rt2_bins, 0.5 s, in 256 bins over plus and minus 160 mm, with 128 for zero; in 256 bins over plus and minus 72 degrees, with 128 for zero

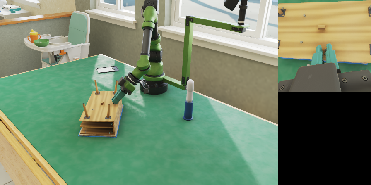R 381 127 96, 55 -33 -77, -52 -85 0, 11. Camera 1105 1139 717, -59 -68 -42, -76 66 0

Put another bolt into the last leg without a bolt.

0 126 129 129 120 117 123 226
